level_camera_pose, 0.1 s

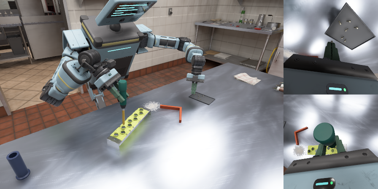R -77 365 618, 65 72 -26, -37 0 -93, 29. L 347 551 1000, -8 95 -29, 93 -3 -37, 2. Base. Camera 601, 0 49 87, 100 0 0
R481591405565572474463500407029 L587638500492595471593497463002 B500500500

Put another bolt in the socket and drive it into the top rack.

R479591408557571460443500418000 L579635494489594467582490444000
